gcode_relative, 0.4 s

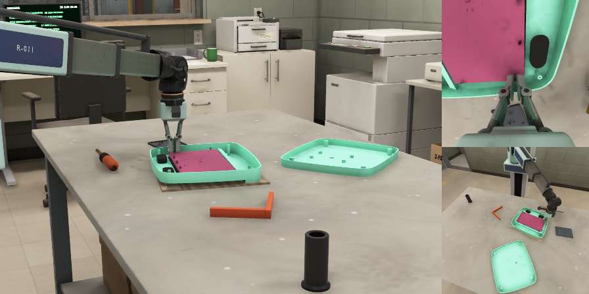R 662 454 44, 0 0 -100, -98 21 0, 5. Base. Camera 56 -1239 473, 40 89 -23, 91 -41 -1

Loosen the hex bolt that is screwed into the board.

G91 G1 X0.6 Y0.8 Z-5.0 A0.0 B0.0 C0.0 S0.0
